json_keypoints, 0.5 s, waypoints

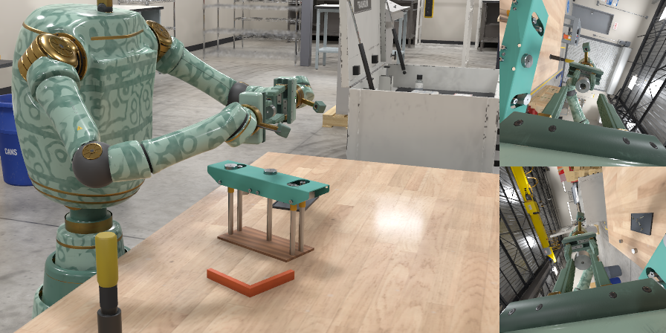R 509 -28 315, 0 100 -5, 3 -5 -100, 30. L 505 35 316, 0 -100 -2, 0 -2 100, 56. Base. Camera 1033 -1606 635, -32 91 -26, 94 34 1
{"right": {"points": [509.2, -147.4, 321.1, 508.6, -26.3, 340.1, 510.0, -28.8, 290.0]}, "left": {"points": [504.8, 155.0, 317.9, 504.5, 34.3, 353.8, 504.6, 35.7, 277.7]}, "base": [0.0, 0.0, 0.000]}

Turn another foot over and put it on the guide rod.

{"right": {"points": [553.1, -142.7, 354.3, 544.7, -37.0, 294.7, 559.9, -59.9, 265.5]}, "left": {"points": [475.7, 239.4, 304.9, 479.5, 113.6, 306.2, 472.1, 135.6, 233.8]}, "base": [-0.1, -0.1, 0.000]}
